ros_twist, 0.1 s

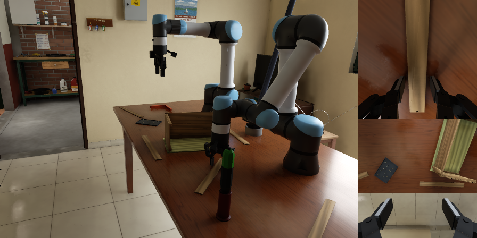R 532 -179 355, 0 0 -100, 0 100 0, 85. L 412 293 23, -1 0 -100, 67 -74 0, 46. Camera 963 1176 561, -36 -88 -31, -93 37 2

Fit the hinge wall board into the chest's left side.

right_twist: {linear: {x: 0.000, y: 0.000, z: 0.000}, angular: {x: 0.00, y: 0.00, z: 0.00}}
right_gripper: {position: 0.085}
left_twist: {linear: {x: -0.002, y: 0.000, z: -0.004}, angular: {x: 0.03, y: -0.07, z: 0.00}}
left_gripper: {position: 0.024}
